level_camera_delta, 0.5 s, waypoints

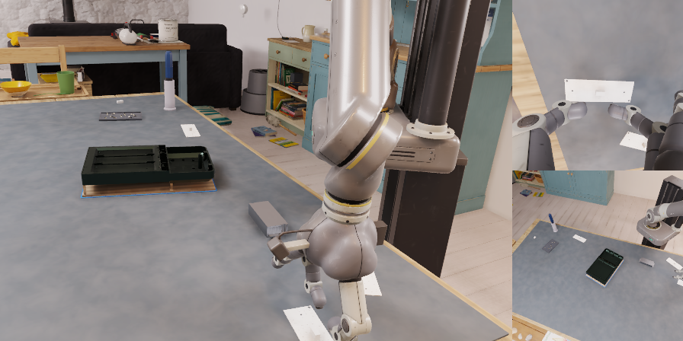R 123 448 559, -2 100 7, -31 -8 95, 32, tips 0 -29 158, 30 124 157, 0 27 160, -30 125 157. Base. Camera 490, 2 37 93, 100 -5 0

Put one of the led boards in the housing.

R487536505499501499501t500500499i500500500m500500500r500499500
